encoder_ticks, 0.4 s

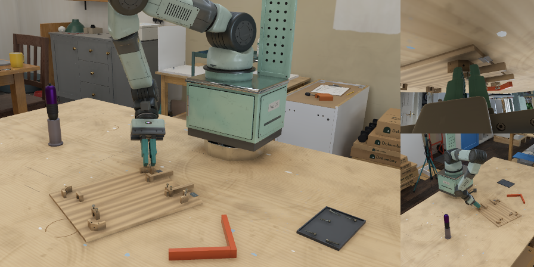R joints 17 67 -23 138 114 71 -22, 306 -96 38, 48 49 -73, -76 64 -8, 10. Camera 1094 614 485, -78 -53 -33, -57 82 2
2236,2810,1783,3617,3340,2859,1792,10

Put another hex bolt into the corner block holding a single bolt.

2226,2781,1778,3633,3331,2849,1805,10
